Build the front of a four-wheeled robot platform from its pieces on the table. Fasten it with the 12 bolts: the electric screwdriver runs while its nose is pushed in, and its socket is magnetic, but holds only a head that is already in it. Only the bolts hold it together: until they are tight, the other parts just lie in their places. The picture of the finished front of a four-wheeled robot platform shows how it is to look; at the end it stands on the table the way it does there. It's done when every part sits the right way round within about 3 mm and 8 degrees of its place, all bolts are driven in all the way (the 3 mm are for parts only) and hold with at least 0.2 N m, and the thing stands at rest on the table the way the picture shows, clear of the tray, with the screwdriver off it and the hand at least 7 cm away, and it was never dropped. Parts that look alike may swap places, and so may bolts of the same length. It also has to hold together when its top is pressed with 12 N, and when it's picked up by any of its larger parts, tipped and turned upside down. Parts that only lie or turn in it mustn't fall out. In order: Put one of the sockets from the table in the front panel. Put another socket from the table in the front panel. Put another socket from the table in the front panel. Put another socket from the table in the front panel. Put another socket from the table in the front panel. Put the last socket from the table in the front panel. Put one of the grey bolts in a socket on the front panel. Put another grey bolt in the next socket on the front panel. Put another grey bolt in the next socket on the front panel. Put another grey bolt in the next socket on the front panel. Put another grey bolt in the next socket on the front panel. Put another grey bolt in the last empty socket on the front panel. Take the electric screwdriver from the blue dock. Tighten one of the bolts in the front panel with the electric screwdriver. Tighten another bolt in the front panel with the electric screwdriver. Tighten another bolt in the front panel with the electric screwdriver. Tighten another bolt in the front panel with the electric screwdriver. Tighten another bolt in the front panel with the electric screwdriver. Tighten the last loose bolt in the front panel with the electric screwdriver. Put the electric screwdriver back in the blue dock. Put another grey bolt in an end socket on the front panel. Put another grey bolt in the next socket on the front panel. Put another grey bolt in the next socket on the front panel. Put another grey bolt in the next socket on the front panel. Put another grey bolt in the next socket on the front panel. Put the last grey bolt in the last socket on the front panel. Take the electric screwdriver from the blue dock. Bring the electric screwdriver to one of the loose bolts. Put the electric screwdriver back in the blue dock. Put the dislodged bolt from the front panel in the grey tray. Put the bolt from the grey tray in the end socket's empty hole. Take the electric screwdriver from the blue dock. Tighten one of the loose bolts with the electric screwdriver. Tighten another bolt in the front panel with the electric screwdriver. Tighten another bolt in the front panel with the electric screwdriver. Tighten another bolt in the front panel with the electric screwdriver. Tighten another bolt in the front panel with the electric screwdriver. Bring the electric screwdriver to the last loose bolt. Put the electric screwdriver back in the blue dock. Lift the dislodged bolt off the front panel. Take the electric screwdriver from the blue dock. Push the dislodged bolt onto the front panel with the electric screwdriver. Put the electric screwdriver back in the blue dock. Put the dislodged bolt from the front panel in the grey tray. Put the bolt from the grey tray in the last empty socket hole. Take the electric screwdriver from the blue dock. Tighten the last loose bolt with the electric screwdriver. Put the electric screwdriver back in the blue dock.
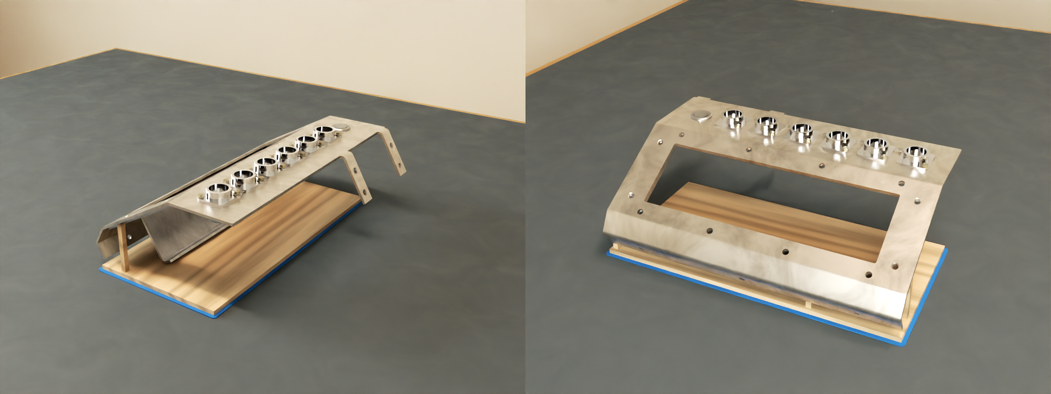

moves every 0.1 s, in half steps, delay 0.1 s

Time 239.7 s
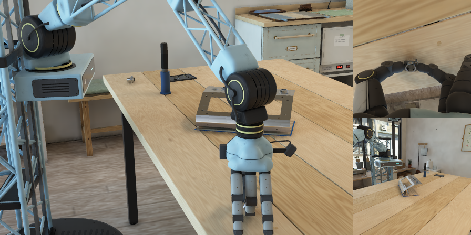C517 R534637517499600501494501400028t500469658i530625657m500521660r470625657e479502594

Ri500492507r500493506
Rt500505499m500495498r500493506
R500498500i500492506r500492506
Ri500493505r500492506
Ri500495504r500492506
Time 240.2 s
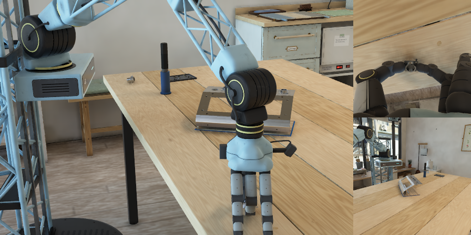C517 R534637517499600501494501400025t500472658i530617664m500520659r470617664e479502595

Ri500492505r500492505
Ri500494504r500493504
Ri500497502m500496499
Ri500497502r500495503
Rr500495503
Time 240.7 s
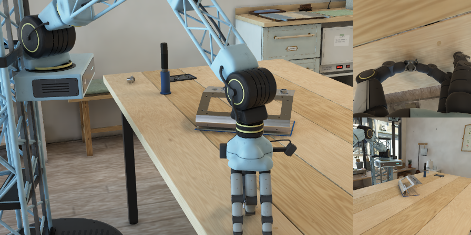C517 R534636517499600501494501400023t500472658i530608670m500519659r470605671e479502595

Ri500498501
Ri500499500
R501492506
R504474514i500498501
R510454535500498500500t500504499i500496502m500496499
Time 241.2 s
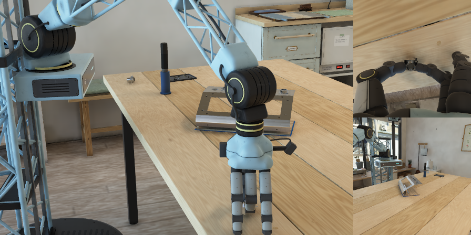C517 R534635518499600501494501400021t500474657i530605671m500518659r470601674e479501595

R515440563500494500500
R520442582499484502500
R524454590500470503500t500504499i500498501m500495498
R525462594502458501500e488448542
R525464594502450501500
